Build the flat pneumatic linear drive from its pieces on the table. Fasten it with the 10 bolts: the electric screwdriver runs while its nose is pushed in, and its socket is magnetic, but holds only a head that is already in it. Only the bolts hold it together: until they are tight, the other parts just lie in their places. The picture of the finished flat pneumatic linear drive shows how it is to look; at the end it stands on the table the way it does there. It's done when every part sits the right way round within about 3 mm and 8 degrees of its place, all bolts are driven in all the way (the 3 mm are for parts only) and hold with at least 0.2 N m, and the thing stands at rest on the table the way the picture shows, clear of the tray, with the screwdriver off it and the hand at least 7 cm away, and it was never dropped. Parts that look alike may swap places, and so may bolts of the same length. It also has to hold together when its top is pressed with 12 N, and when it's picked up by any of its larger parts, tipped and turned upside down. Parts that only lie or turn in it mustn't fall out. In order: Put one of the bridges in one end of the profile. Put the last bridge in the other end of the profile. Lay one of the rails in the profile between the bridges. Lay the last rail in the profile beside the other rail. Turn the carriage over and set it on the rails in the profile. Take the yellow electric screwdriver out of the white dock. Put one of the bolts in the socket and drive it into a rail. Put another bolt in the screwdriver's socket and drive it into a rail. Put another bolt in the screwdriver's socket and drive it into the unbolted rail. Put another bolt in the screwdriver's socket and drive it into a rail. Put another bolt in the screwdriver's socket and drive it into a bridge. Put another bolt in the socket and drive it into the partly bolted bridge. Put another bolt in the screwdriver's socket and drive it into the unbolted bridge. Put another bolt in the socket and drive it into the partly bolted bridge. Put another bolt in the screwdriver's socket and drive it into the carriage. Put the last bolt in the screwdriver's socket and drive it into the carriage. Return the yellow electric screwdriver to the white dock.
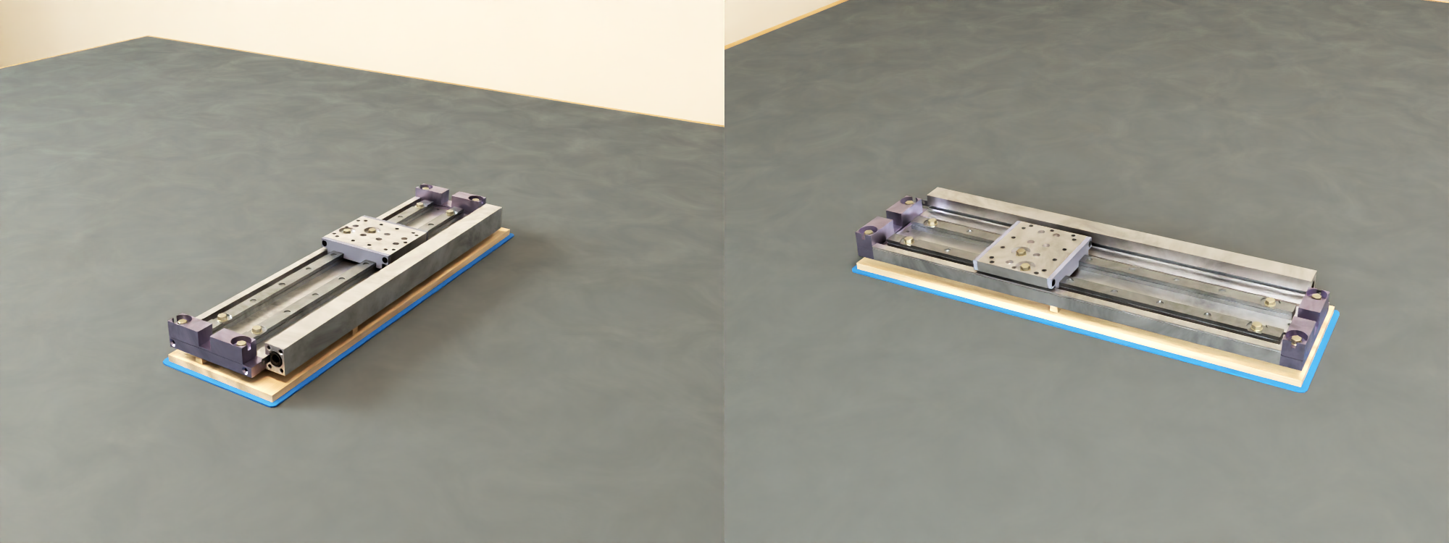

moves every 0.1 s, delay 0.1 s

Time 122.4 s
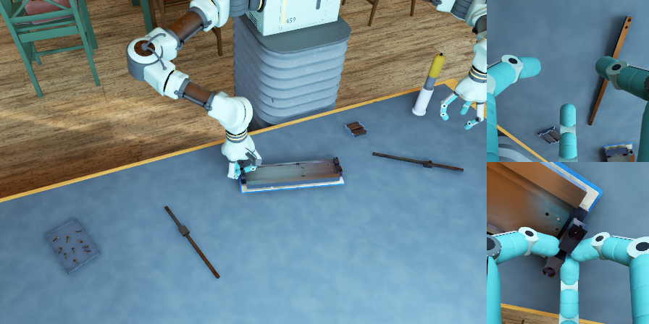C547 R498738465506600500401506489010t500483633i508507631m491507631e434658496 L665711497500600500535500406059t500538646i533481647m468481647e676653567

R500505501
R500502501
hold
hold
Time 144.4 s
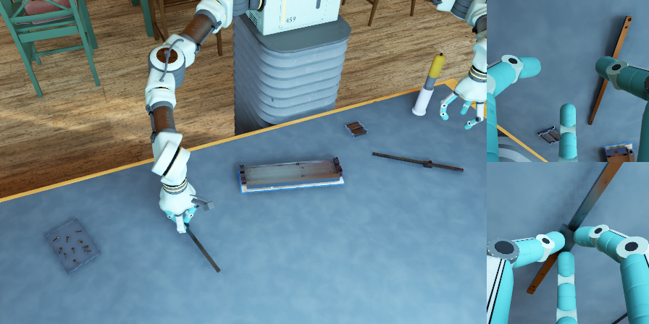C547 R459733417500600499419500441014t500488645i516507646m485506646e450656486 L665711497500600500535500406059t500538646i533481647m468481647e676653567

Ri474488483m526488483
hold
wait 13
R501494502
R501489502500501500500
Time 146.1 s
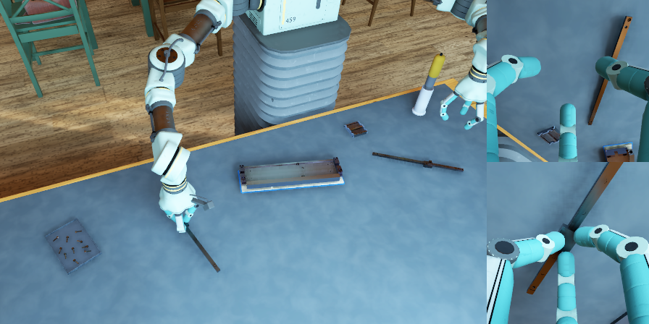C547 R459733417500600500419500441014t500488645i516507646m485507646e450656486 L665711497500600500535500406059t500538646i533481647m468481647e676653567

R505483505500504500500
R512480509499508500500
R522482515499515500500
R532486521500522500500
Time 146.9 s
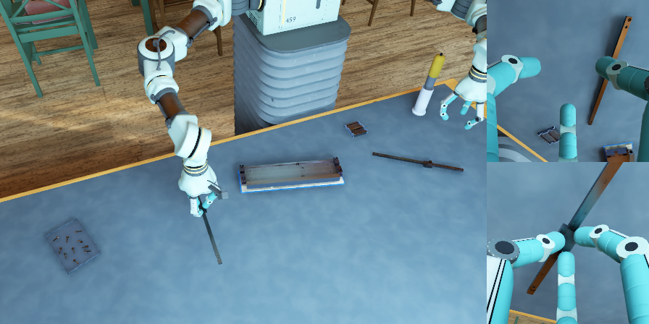C547 R473726426500600499404500472014t500488645i516507646m485507646e444652489 L665711497500600500535500406059t500538646i533481647m468481647e676653567

R546497527500532500500
R545497527500531500500
R545498528500531500500
R544498529500532500500
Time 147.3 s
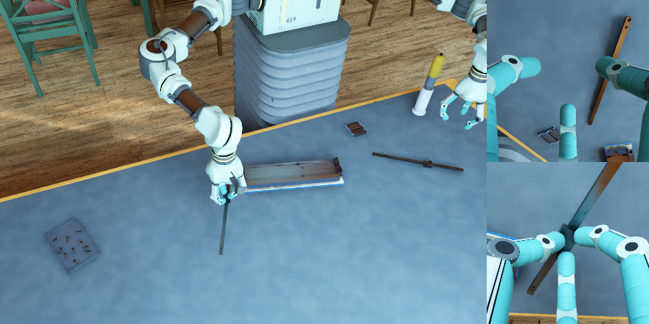C547 R490725435500600499401500512014t500488645i516507646m485507646e445653488 L665711497500600500535500406059t500538646i533481647m468481647e676653567

R544498529499532500500
R542498529499532500500
R543499528500531499500
R543498528500531499500
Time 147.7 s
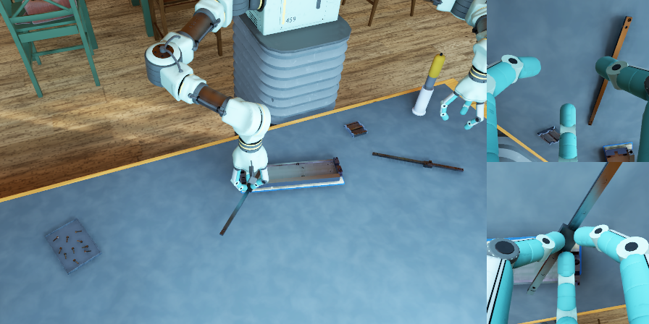C547 R506725445499600499413500549014t500488645i516507646m485507646e449655486 L665711497500600500535500406059t500538646i533481647m468481647e676653567

R545498527500531500500
R545498528500532500500
R546498527500532500500
R544498527500532500500
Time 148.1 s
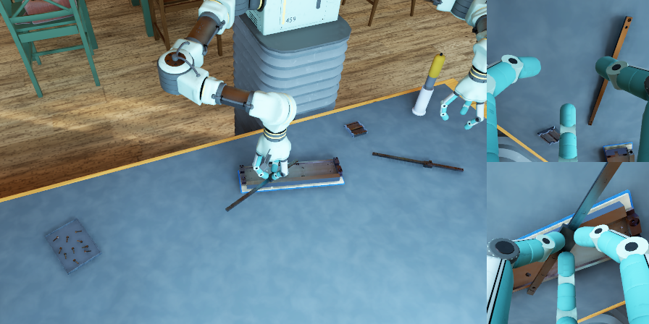C547 R523725454499600499439500579014t500488645i516507646m485507646e458659482 L665711497500600500535500406059t500538646i533481647m468481647e676653567

R542500526499530500500
R539503525499528500500
R532507521500524500500
R524510516500518500500
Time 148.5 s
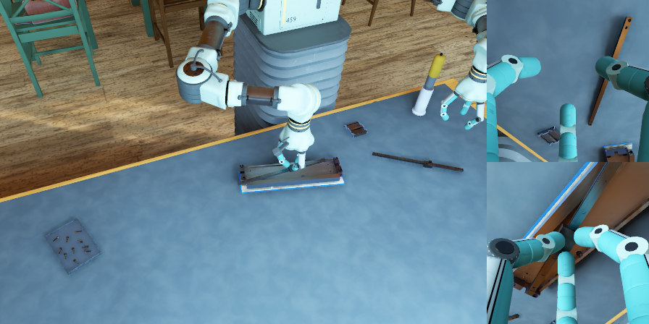C547 R538726464499600499473501596014t500488645i515507646m485507646e470663479 L665711497500600500535500406059t500538646i533481647m468481647e676653567

R514511510500511500500
R506510505
R500506501
hold
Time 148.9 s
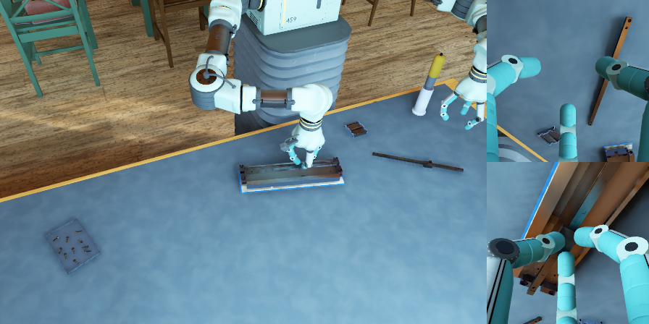C547 R545730468499600499489501599014t500488645i515507646m485507646e476668479 L665711497500600500535500406059t500538646i533481647m468481647e676653567

hold
R499498501
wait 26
R499500501
R499503501500501501500
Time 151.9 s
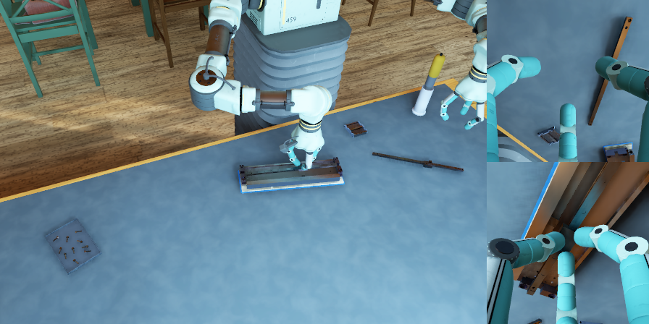C547 R545731468499600499489501599014t500488645i515507646m485507646e476669479 L665711497500600500535500406059t500538646i533481647m468481647e676653567

R499507501
R500511501501501501500
R500511501501500501500
R499508501
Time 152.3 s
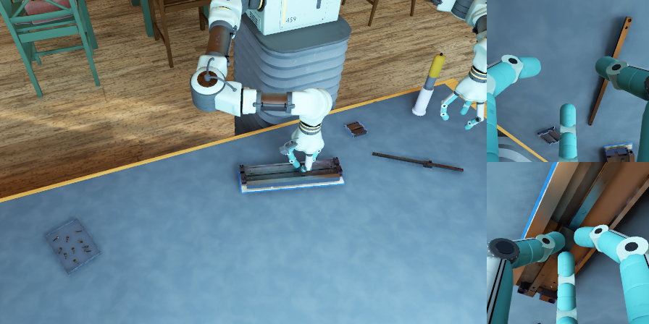C547 R545733468498600500490500600014t500488645i515507646m485507646e477670479 L665711497500600500535500406059t500538646i533481647m468481647e676653567

R499503501
hold
hold
hold
hold
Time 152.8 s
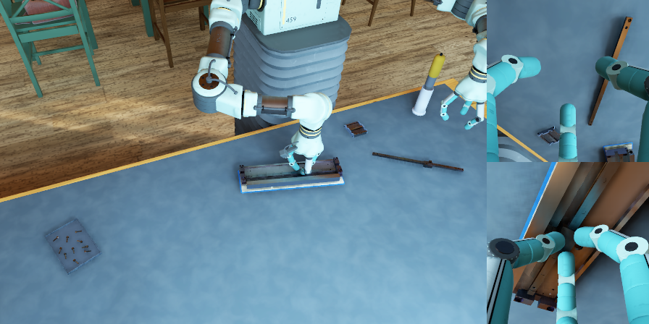C547 R545736468497600500490499600014t500488645i516507646m485507646e477671480 L665711497500600500535500406059t500538646i533481647m468481647e676653567

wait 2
R499499500
R499500500
hold
R499501501
hold
R499501501
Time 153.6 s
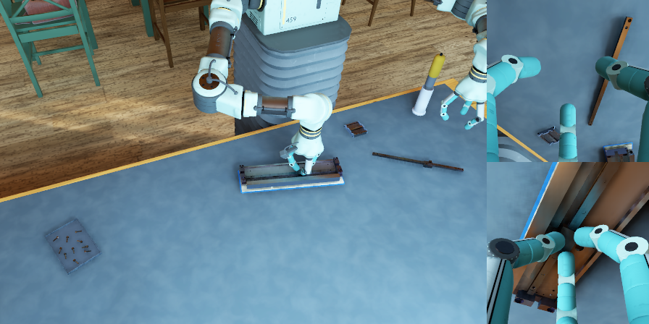C547 R545736468497600500490499599014t500488645i516507646m485507646e477671480 L665711497500600500535500406059t500538646i533481647m468481647e676653567

hold
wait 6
R499501501t500515491i475488483m525488483e501497498
Rt500509495i482492489m518492489
Rt500498500i494499497m505499497
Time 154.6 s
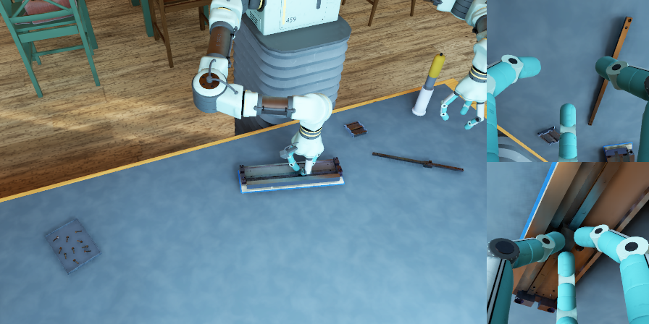C547 R545736468497600500490500600014t500488644i516507646m485507646e478671479 L665711497500600500535500406059t500538646i533481647m468481647e676653567

Rt500491502i503504500m497504500
Rt500490502i504505501m496505501
Rt500490502i504505501m495505501
Ri504504501m496503501
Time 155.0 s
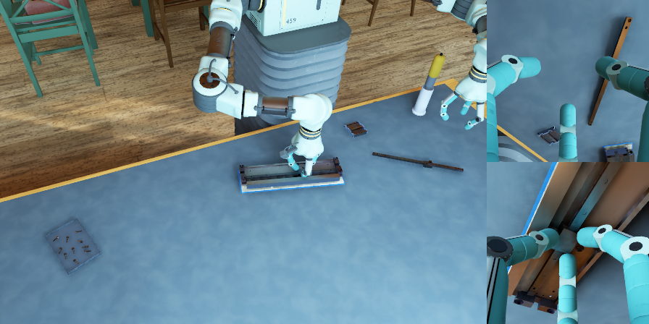C547 R545737468497600500490499600023t500481645i518510646m483510646e478671479 L665711497500600500535500406059t500538646i533481647m468481647e676653567

R499499500t500495502i501501501m499500501
R499497499t500492502i502501500m498501500
R499492499500500499500t500492502i501500500
R499487499t500488502i504501500m496502500
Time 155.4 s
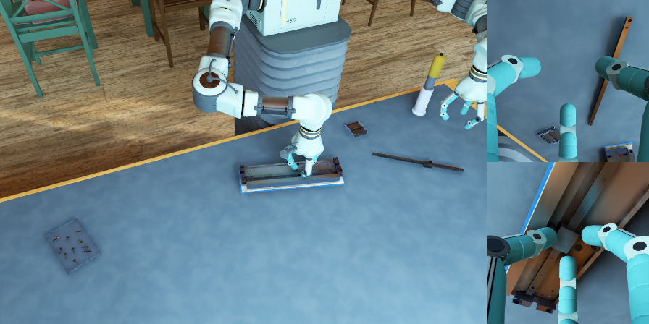C547 R545737468497600501490499599030t500479646i521512647m480512647e478671479 L665711497500600500535500406059t500538646i533481647m468481647e676653567

R500481498499500498500t500484502i506503500m494503500
R499481500499500498500i504502500m496502500
R499483501499500498500t500496500i505503500m495503500
R499487501500500498500t500502499
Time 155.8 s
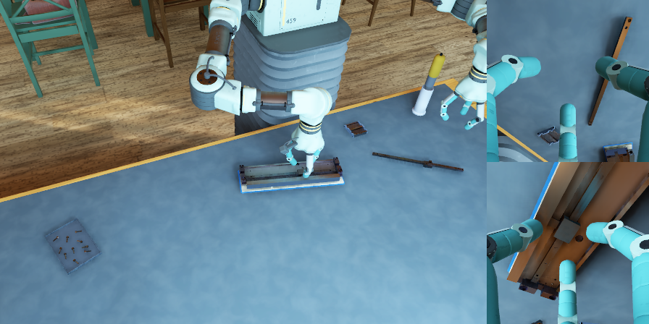C547 R545731468499600500490500599047t500464648i525515647m475515647e476668479 L665711497500600500535500406059t500538646i533481647m468481647e676653567

Rt500503499
R499496501
hold
hold
hold
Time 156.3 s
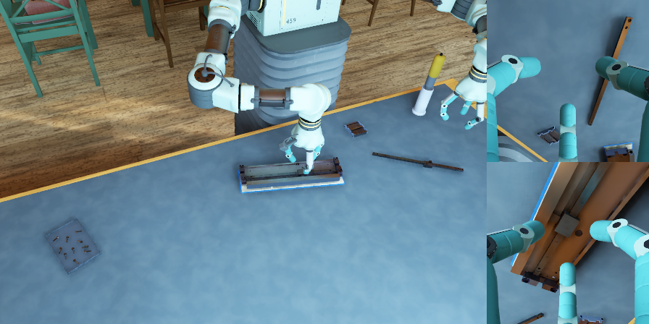C547 R545728468501600500490500599050t500466647i528516647m472516647e475666479 L665711497500600500535500406059t500538646i533481647m468481647e676653567

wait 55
Lt500501500i501499500m499499500
Lt500509502i508496502m492495502
Lt500523504i521488503m479488503
Lt500537501i530483501m469483501
Lt500531498i528484498m472484498
Li519489497m481489497
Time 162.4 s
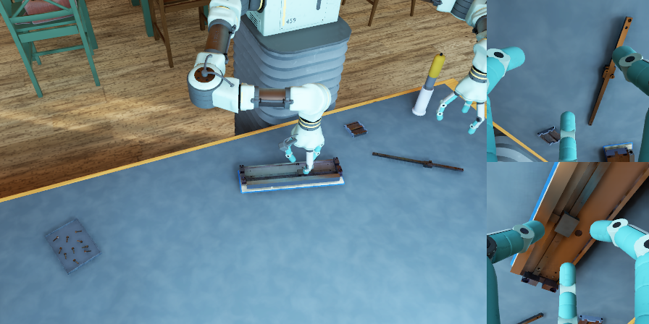C547 R545728468501600500490500599050t500466647i528516647m472516647e475666479 L665711497500600500535500406106t500562650i552470650m448470650e676653567

Lt500509498
Lt500505499
hold
Lt500499500
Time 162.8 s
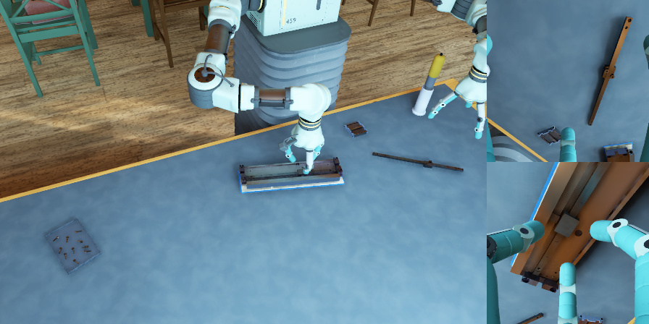C547 R545728468501600500490500599050t500466647i528516647m472516647e475666479 L665711497500600500535500406142t500583647i571459647m429459647e676653567

Lt500499500
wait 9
Le499496497
Le499489497
Le499483497
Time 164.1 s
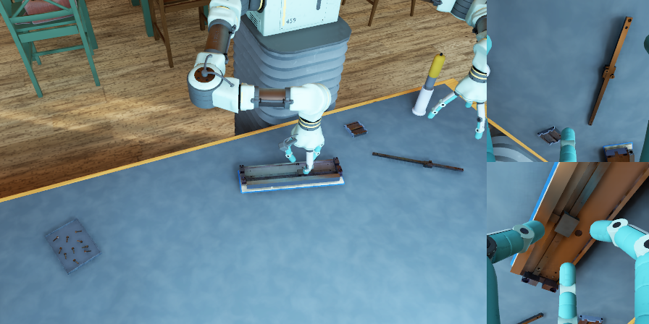C547 R545728468501600500490500599050t500466647i528516647m472516647e475666479 L665711497500600500535500406142t500582647i571459647m429459647e676653567

Le499479496
Le498480496
Re502505499 Le498481495
Le497479495
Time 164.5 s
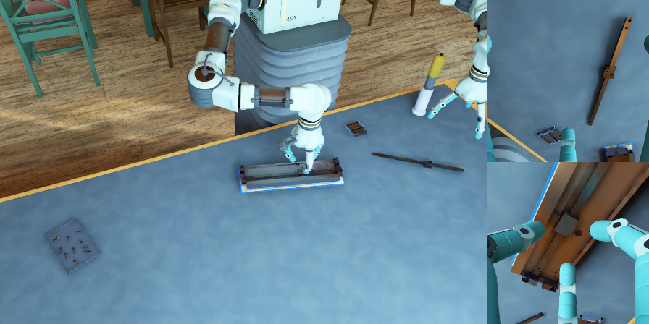C547 R545729468501600500490500599050t500466647i528516647m472516647e475666479 L665712497500600500535500406142t500582647i571459647m429459647e676646567

Le496482495
hold
hold
hold
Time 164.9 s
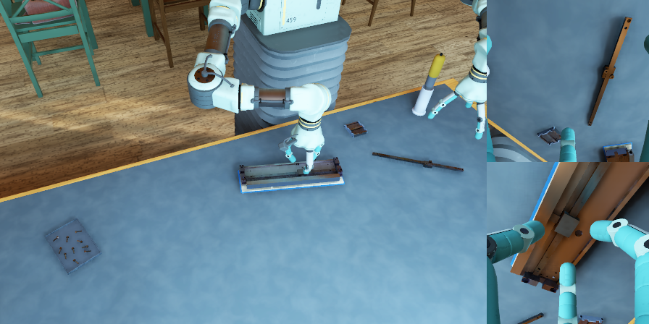C547 R545729468501600500490500599050t500466647i528516647m472516647e475667479 L665711497500600500535500406142t500582647i571459647m429459647e675639566

hold
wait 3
Lt500499500i499500500m501501500
R496497500 L497500500500501500500t500497501i496502501m504502501
R491495498500499500500 L493502499500503500500t500491503i488507504m512507504
